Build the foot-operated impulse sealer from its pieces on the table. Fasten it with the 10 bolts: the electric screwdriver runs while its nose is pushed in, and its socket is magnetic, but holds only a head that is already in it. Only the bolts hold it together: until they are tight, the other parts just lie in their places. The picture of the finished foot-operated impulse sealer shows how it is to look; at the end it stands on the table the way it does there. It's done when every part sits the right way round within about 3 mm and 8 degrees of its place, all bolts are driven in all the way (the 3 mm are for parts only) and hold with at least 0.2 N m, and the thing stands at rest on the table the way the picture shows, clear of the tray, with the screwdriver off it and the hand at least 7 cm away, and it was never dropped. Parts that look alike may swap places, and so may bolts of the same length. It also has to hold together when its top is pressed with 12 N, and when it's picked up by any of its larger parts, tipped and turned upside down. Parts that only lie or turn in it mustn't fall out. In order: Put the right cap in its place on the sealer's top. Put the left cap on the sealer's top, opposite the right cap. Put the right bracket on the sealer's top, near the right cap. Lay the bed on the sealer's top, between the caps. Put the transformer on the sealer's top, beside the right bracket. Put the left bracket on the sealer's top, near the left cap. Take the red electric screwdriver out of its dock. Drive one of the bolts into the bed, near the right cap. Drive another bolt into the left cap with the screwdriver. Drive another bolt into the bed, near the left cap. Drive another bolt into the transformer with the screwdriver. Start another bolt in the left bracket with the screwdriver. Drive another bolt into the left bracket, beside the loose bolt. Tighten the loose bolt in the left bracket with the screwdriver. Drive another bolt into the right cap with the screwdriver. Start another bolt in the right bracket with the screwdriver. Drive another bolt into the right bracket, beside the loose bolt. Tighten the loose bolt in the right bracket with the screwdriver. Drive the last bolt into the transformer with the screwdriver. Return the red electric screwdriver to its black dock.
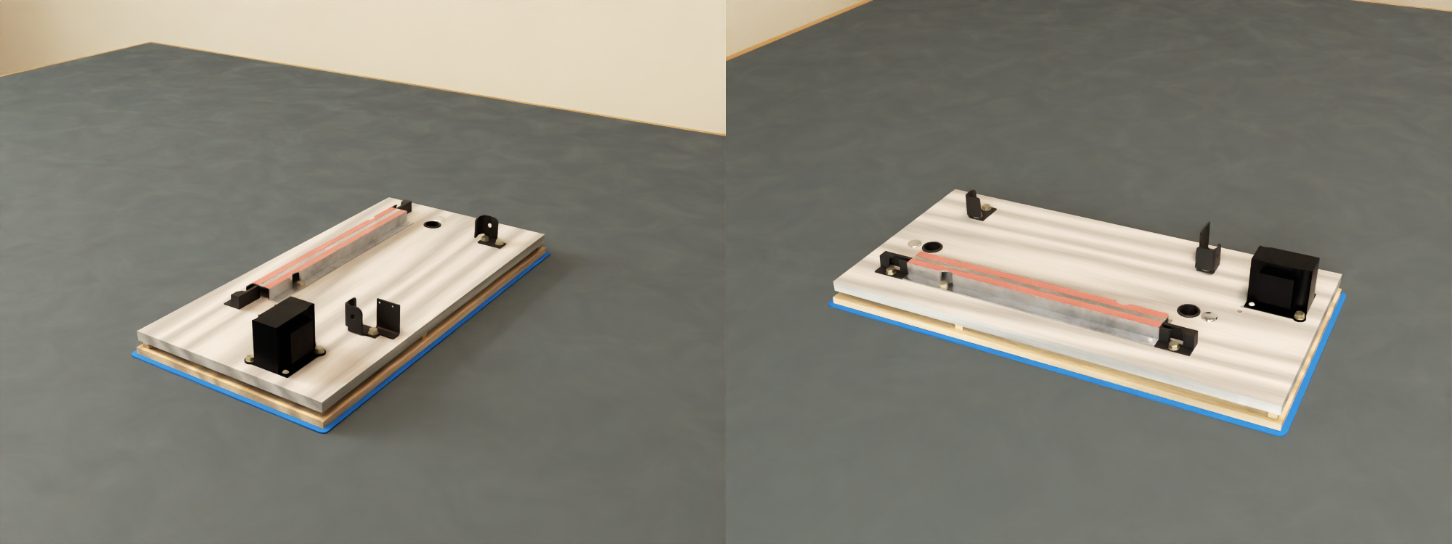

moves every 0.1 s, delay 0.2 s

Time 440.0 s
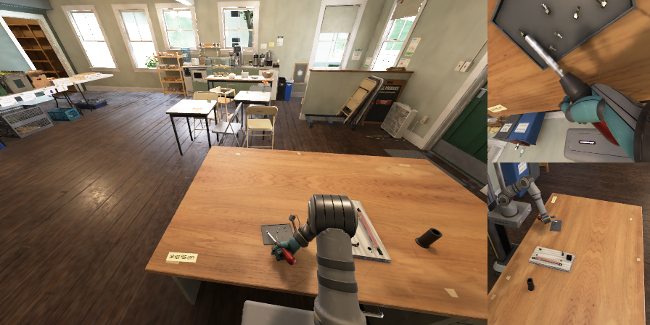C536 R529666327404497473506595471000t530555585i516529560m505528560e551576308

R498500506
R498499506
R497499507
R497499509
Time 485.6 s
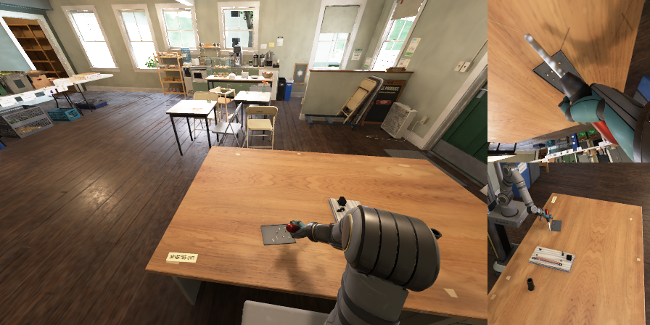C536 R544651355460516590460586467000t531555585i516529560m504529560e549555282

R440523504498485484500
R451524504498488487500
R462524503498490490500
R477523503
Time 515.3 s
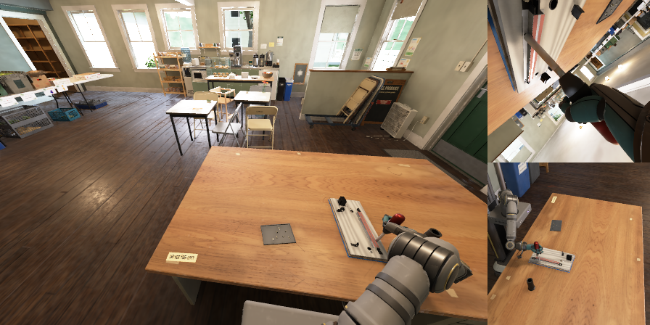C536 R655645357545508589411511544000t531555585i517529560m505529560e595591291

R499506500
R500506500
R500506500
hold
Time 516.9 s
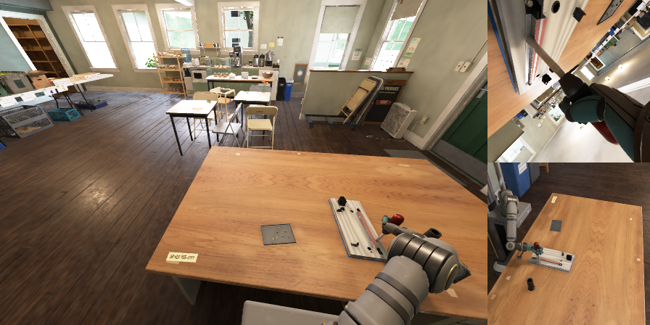C536 R656647357545509589411511544000t531555585i516529560m504528560e595592291

hold
hold
hold
R499504500
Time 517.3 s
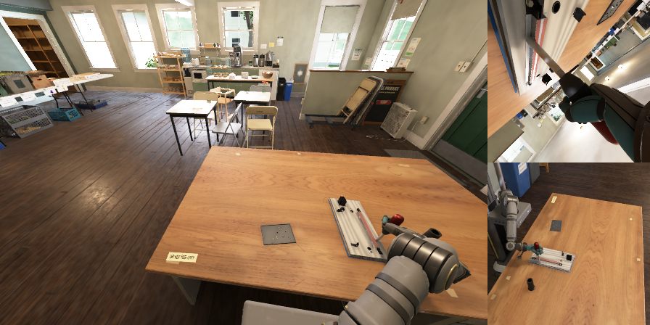C536 R656647357545509589411511544000t531555585i516529560m505528560e595592291

hold
hold
hold
hold
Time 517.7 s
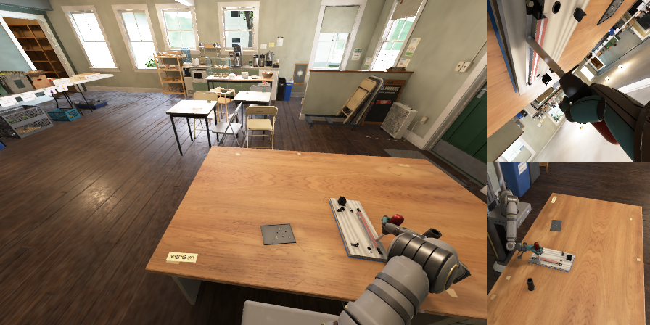C536 R656647357545509589411511544000t531555585i516529560m505528560e595592291

hold
R500503500
hold
Rm500510486
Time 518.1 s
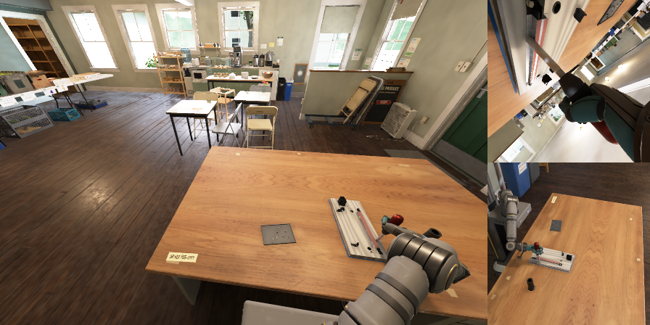C536 R655647357545509589411511544000t531555585i516529560m505528560e595592291

hold
hold
hold
hold
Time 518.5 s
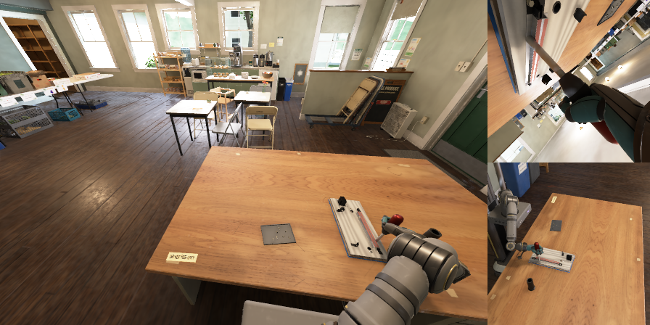C536 R656647357545509589411511544000t531555585i516529560m505528560e595592291

hold
hold
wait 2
R500502500
R500499500
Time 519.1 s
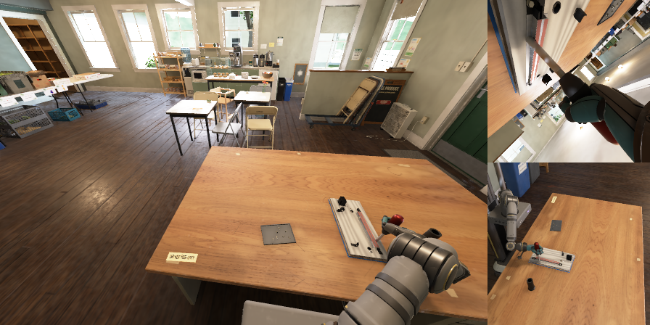C536 R656647357545509589411511544000t531555585i516529560m505528560e595592291

R500494500
R500489500m499510486
R499486500
R499483501
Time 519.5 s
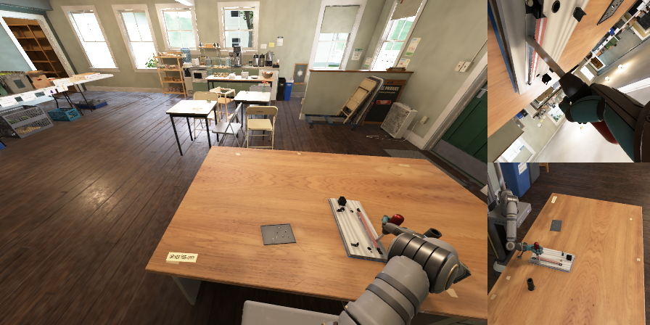C536 R656646357545509589411511544000t531555585i516529560m505528560e595591291

R499485500
hold
Rt497509495
hold
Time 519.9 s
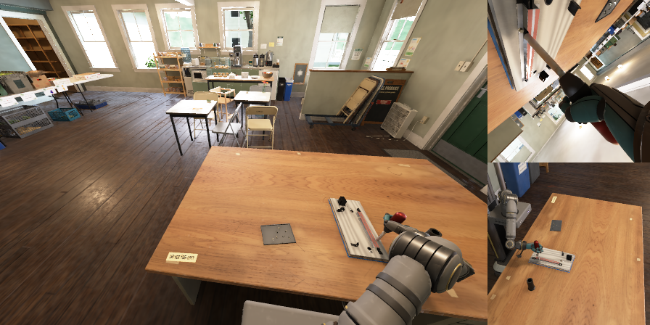C536 R655642357545508589411511544000t531555585i516529560m504529560e594588290

Rm500511486
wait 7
Rm501511487
hold
Rt498509493
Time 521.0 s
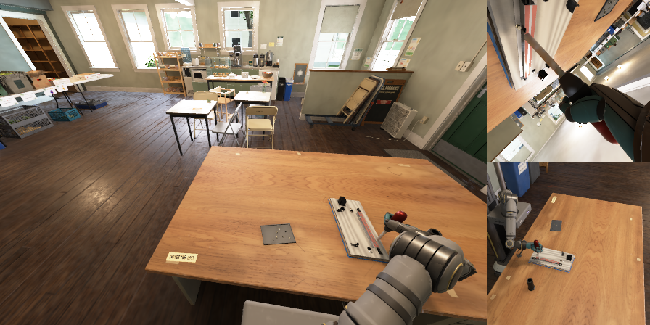C536 R655641357545508589411511544000t530555586i516530560m504529560e594588290

Rm500510486
hold
hold
hold
hold
Rt498508495
Rm499510486
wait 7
Rm500510486
hold
hold
hold
hold
Ri500507483
hold
hold
hold
hold
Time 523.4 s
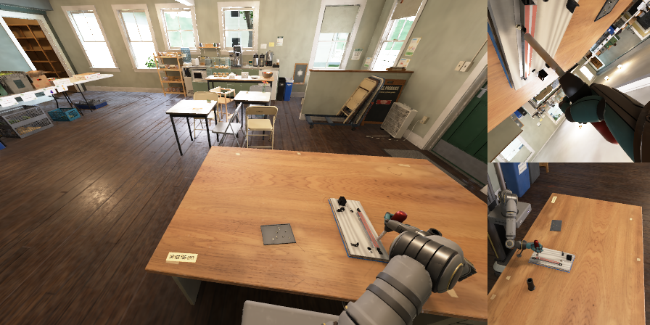C536 R655641357545508589411511544000t530555586i517530560m504529560e594588290

Ri501507483
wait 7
Rt497509495
hold
hold
Ri502507483
hold
hold
hold
Rt498509494
Rm501510485
hold
hold
Ri501507483
hold
Rm499510486
hold
hold
hold
hold
Rt498509493
hold
hold
hold
hold
Rt498508495
hold
hold
hold
hold
hold
Rt497509495
hold
hold
hold
hold
hold
Ri500507483
hold
hold
hold
hold
Ri501507483
hold
Rm501510486
hold
hold
hold
R499496500
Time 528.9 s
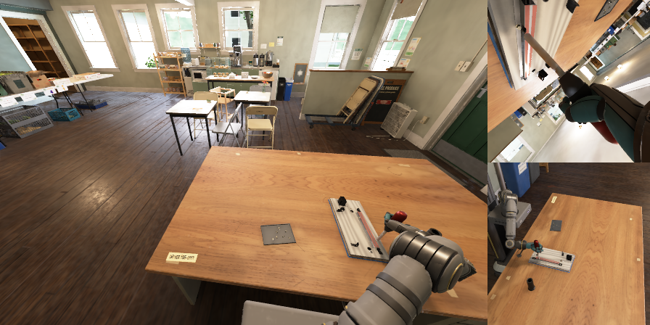C536 R655641357545508589411511544000t530555586i516530560m505528560e594588290

R497490499499499499500i502507483
R489485497498496496500m500510486
R478484493496491492500
R464486489494485487500
R452490485493479483500m499511486
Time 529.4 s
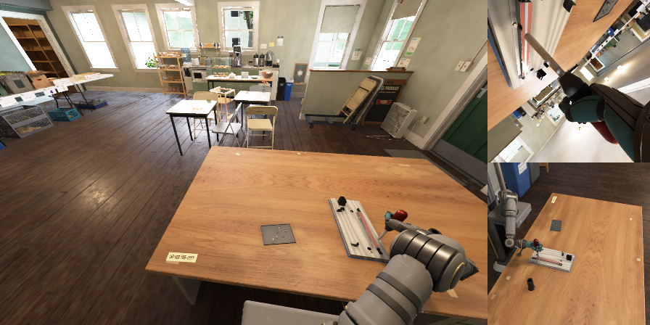C536 R653638356543508590410514542000t531555586i517530560m505528560e592585290

R443493482492475480500e475474504
R439495481493472478500
R437497480494469478500i501507483
R438498481496468479500
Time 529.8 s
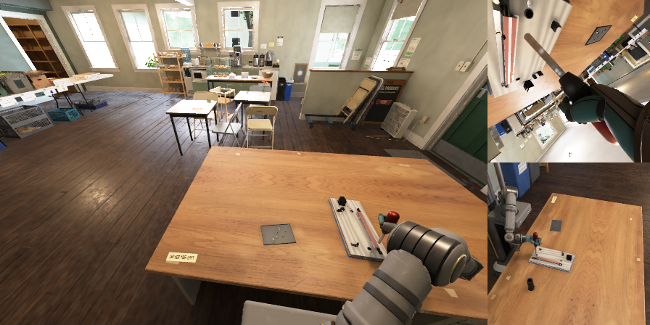C536 R638636352524508597408534520000t531555586i517530560m504528560e585577290

R439499481497467479500
R442500482499466480500
R443501483500465481500
R445504483501465482500
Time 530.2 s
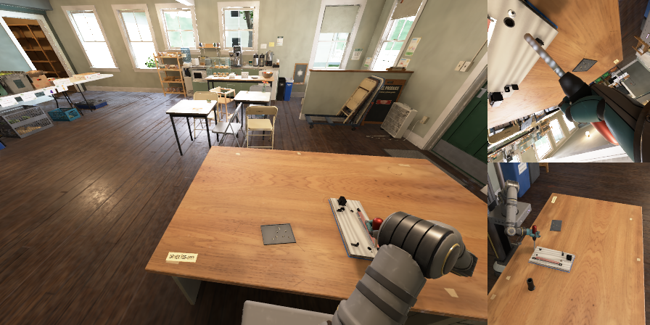C536 R619635346494509599416553490000t531555586i517530560m504528560e578570290

R445506484503465483500
R446508484504464483500m500511487
R447509485505464484500
R448511486505463485500t498509494e481492505
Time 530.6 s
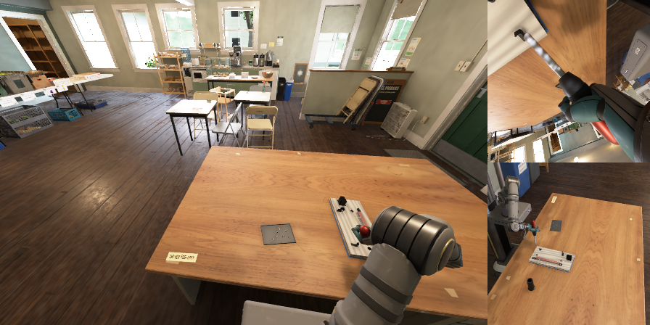C536 R602637341462510592435568466000t531555586i517530560m504529560e573567290

R449513487506463487500
R449515487507463488500
R450516487508463489500
R450518487508463490500
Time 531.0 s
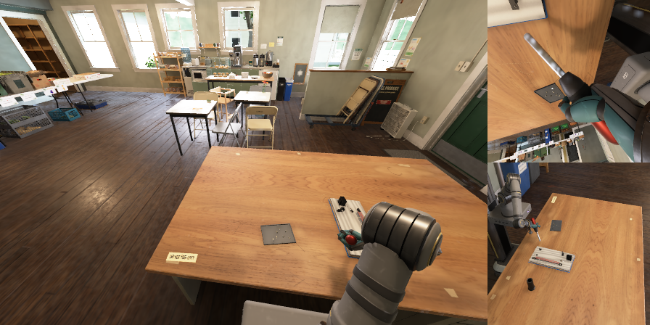C536 R585641336433512573461578451000t531555586i517530560m504529560e568565291

R451518488508463491500
R451518489508463492500
R451518489509463492500
R451519489509463493500
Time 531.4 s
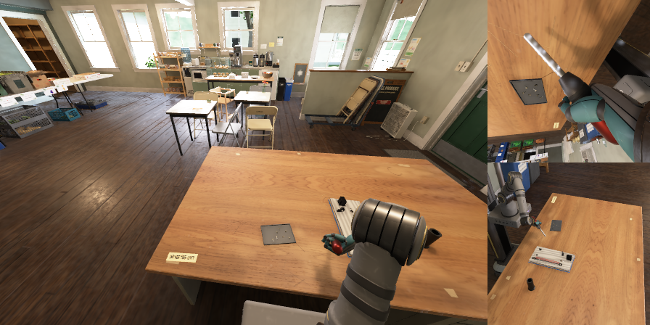C536 R570647332412514545488585449000t531555586i517530560m504529560e563564292

R452519489510463494500m501510486
R452519490509463496500
R454519490509464497500
R456520491508465497500
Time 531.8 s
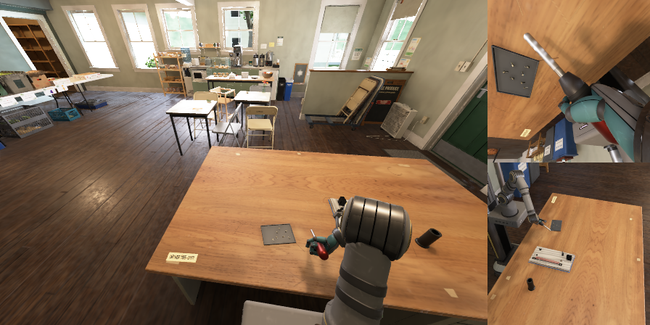C536 R555653327402517510511590458000t531555586i517530560m505529560e558563294

R461521492508469498500
R467523495506474499500m500510486
R476523497505482499500
R485521500503489499500
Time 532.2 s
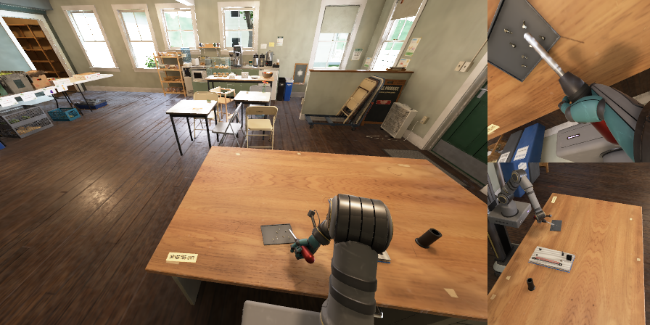C536 R543659324404519479525593471000t531555586i517530560m505529560e553565297

R492517501
R497512501m499510486
R499508501
hold
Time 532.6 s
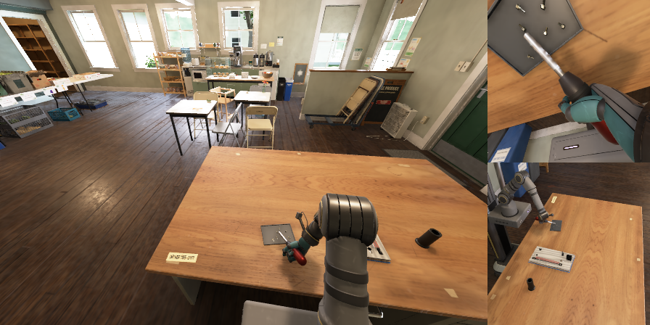C536 R539665324407520470528593476000t531555586i517530560m505529560e552568300

hold
hold
R501499500501500499500
hold
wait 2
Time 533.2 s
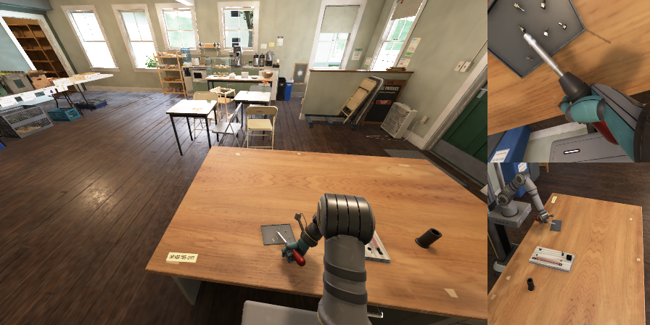C536 R539666324407520470528593476000t531555586i517530560m504529560e552568301

hold
hold
Rm500510486
Ri500507483
hold
Rt497509494
hold
hold
Ri501507483
hold
Rm501510486
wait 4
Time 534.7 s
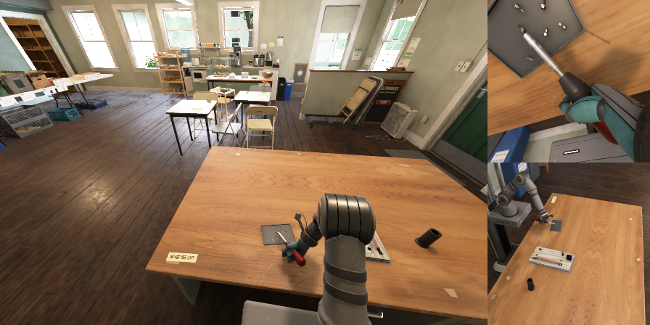C536 R539666324407521470528593477000t531555585i517530560m505529560e552568301

Ri502507483
Rt498508494m500510486
hold
hold
hold
Rm499510486
hold
hold
hold
Ri501507483
Rt498507496
hold
hold
hold
hold
hold
Rm500510486
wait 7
Rt497507496
Rm501510486
hold
hold
R500503501
R499507502
R499509502m500510486
R499509503
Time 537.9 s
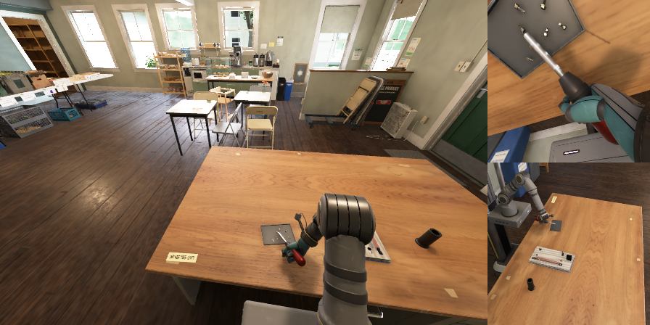C536 R539667324407521470528593477000t530555586i517530560m505529560e552569301

R499507503
R499504504m499510486
R499502504
R499500505
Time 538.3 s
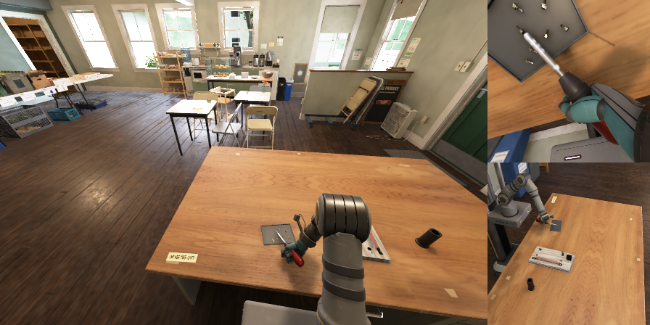C536 R538669325407521470528593477000t530555586i517530560m505529560e552571303

R499500506
R498500507
R498500509
R497499511
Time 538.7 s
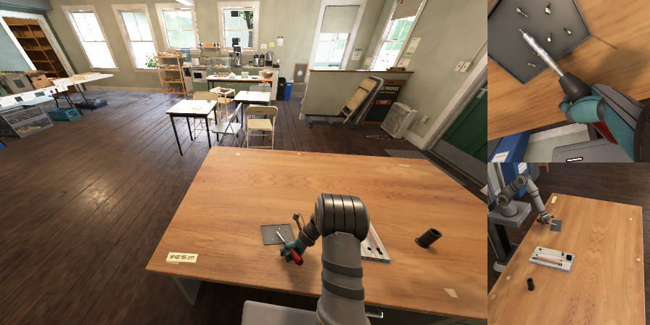C536 R538670326407521470528593477000t530555586i516530560m504529560e552571304

R497499513
R496499514
R497500513m500510486
R497500510t498508495
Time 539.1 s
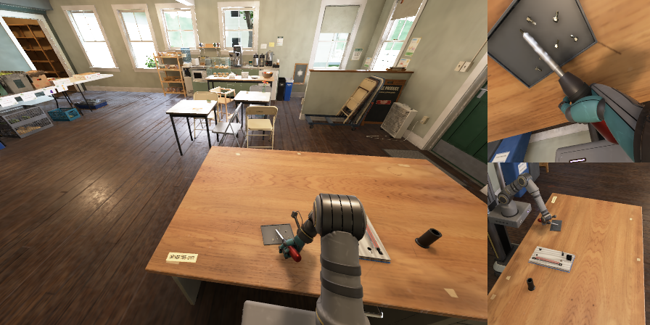C536 R537670330407521470528593477000t530555586i516530560m504529560e551572305

R498499507
R499499504
hold
Rm501510486
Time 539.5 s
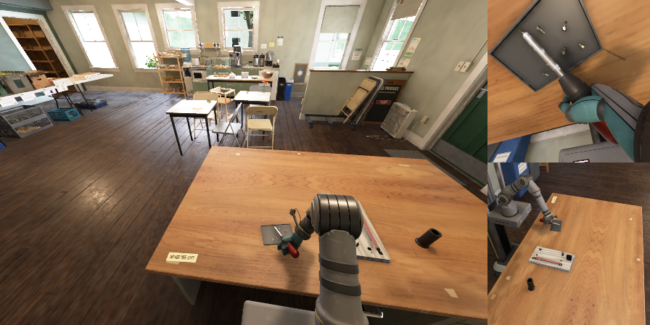C536 R536670332407521470528593477000t530555586i516530560m504529560e551573306

hold
hold
hold
hold
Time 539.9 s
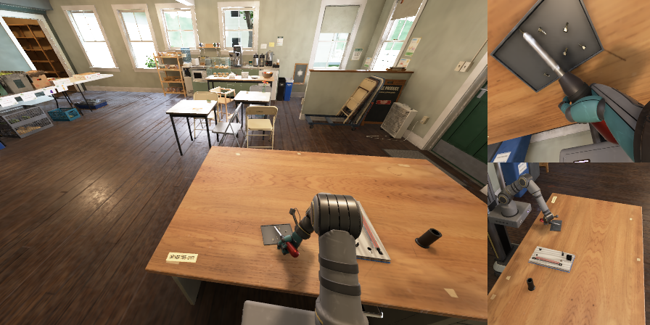C536 R536670333407521470528593477000t530555586i516530560m505529560e551573306

hold
Rm500510486
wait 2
Rt499508495
hold
Rm499510486
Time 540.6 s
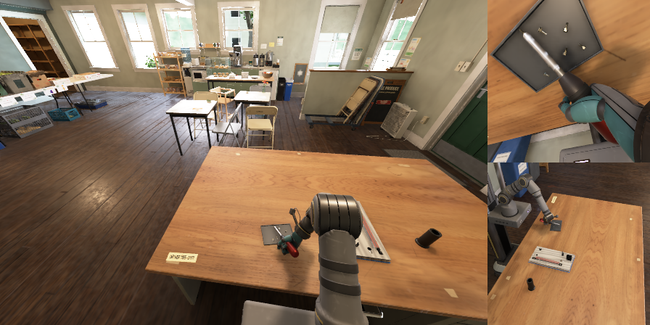C536 R536670333407521470528593477000t530555586i516530560m505529560e551573306

hold
hold
hold
hold
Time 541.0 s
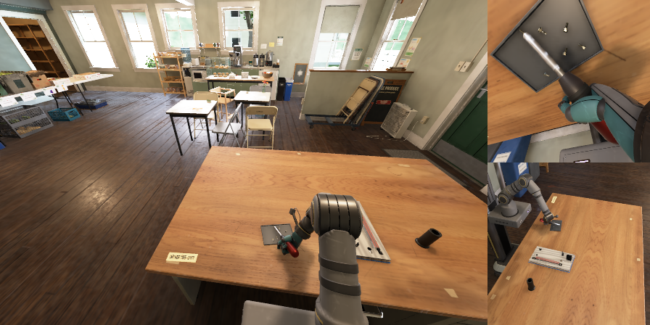C536 R536670333407521470528593477000t531555586i517529560m504529560e551573306

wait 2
Rt497508495i500508484
hold
Rm500510486
hold
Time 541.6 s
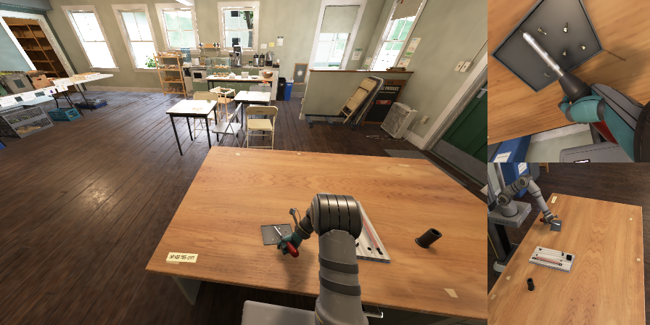C536 R536670333407521470528593477000t531555586i516530560m504529560e551573306

hold
Rt498508494i501507483
R500500501m501510486
R499500503
Ri502507483
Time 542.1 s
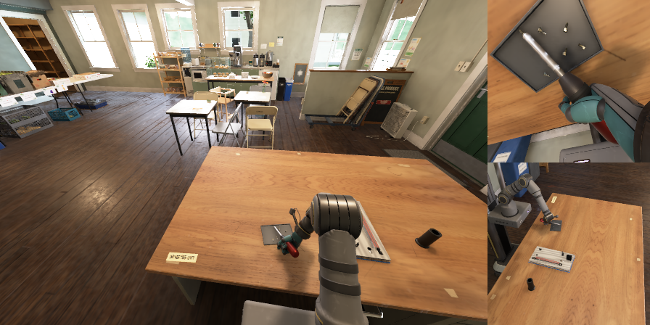C536 R536670333407521470528593477000t530555586i516530560m504529560e551574306

R499500503
R499500502
R499500502
hold
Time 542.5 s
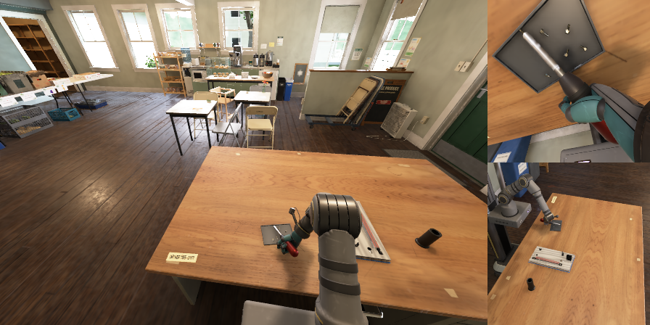C536 R536670334407521470528593477000t530555585i517530560m505529560e551574306

Rm500510486
hold
hold
hold
hold
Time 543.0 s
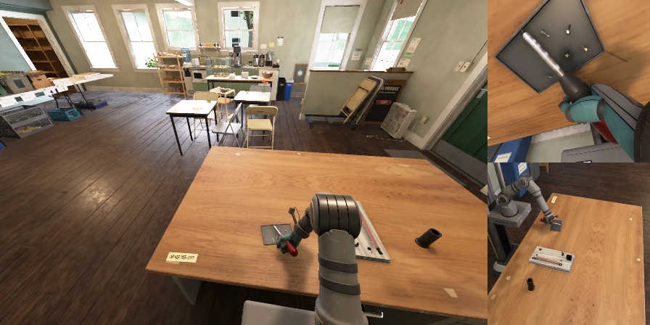C536 R535670334407521471528593477000t530555585i517530560m505529560e551574306

Ri501507483m499510486
hold
hold
Rt498508495
hold
hold
Rm500510486
hold
hold
hold
hold
Rm501510486
hold
hold
hold
hold
hold
hold
Rm500510486
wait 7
Rm499510486
hold
hold
hold
hold
hold
Rm500510486
hold
R501495500
R501489498
R506479498498502502500m501510486
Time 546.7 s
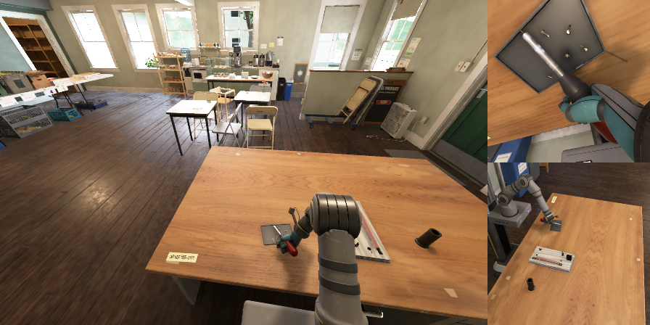C536 R535670334407521471528593477000t530555585i516530560m504529560e551574306

R512471501497507504500
R524467509496514508500
R535468518494522513500
R544471524493527517500
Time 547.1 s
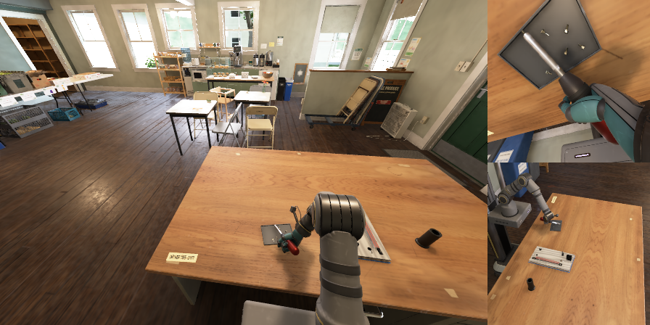C536 R537664334405519473526593475000t531555585i516530560m505529560e552571303

R548473527492531519500
R550475528492532520500e534519504
R550476529492533520500
R550477528491533520500m499510486
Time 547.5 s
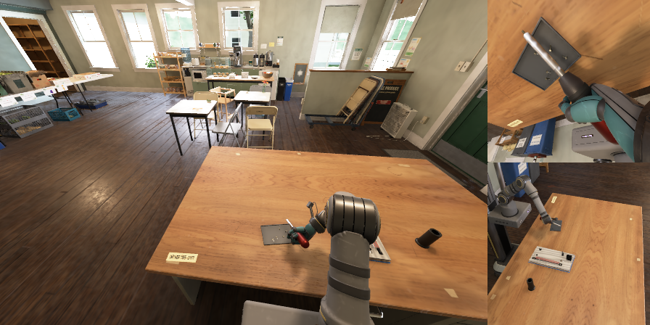C536 R549655341400502499502593464000t531555585i517530560m505529560e562574304

R549477528491533520500
R549477528491533520500
R548478529492533519500e532512490
R548479529492533519500
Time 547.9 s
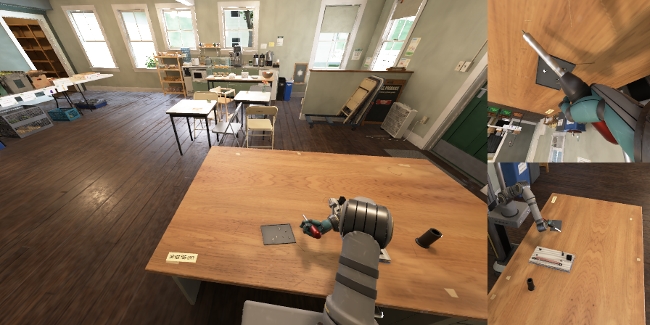C536 R563647351407484533471587460000t531555585i516530560m504529560e571580304

R547479529491533519500
R546479530491533520500
R546480531491534520500
R545481531491534520500t497509495
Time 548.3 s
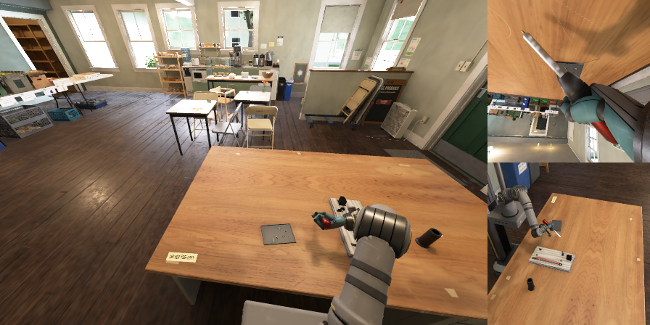C536 R580640362431471566439573469000t531555585i516530560m504529560e579582301

R545481531491534520500
R544481531491534520500
R544481532491534520500
R544482532491534520500
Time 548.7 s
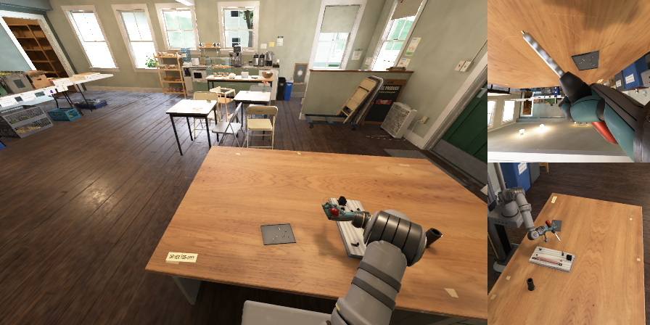C536 R592635371459467585420559485000t530555586i516530560m504529560e583582298

R544482533491533520500
R544484533491533520500
R544488533490534520500
R544492533490534520500
